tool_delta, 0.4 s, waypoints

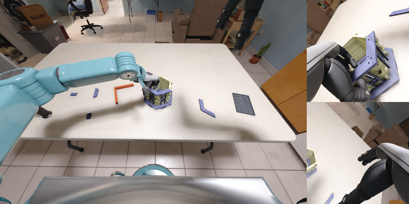R 197 116 301, 0 100 0, 0 0 100, 96, tips 15 -12 123, 21 106 124, 4 106 125. L -11 406 350, -1 100 -4, -64 -4 -76, 17, tips 17 -24 107, 17 -69 108, 6 -43 74. Base. Head 0 55. Camera 524, 0 82 57, 100 0 0

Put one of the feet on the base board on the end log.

L499507444500500501499t500501500i499500500m500500500 B500500500
